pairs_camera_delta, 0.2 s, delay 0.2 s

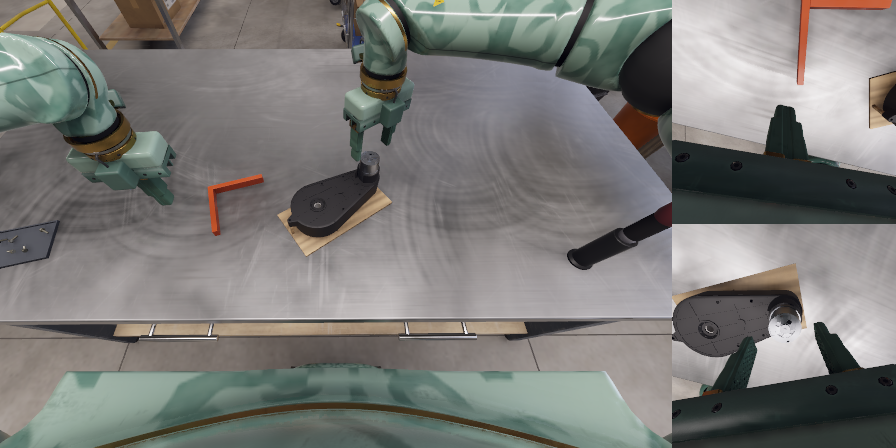R 70 -155 517, 0 51 86, 82 -49 29, 66. L -300 -47 456, 1 50 87, 100 -9 4, 0. Base. Head 0 60. Camera 1284, 0 -50 -87

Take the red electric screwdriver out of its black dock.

R: position x=+0 y=-3 z=-5 rotation rx=-0.1 ry=+0.1 rz=+0.0 | L: position x=+0 y=+0 z=+0 | base forward=+0 left=+0 turn_left=+0.0 | head pan=-0.2 tilt=-0.1
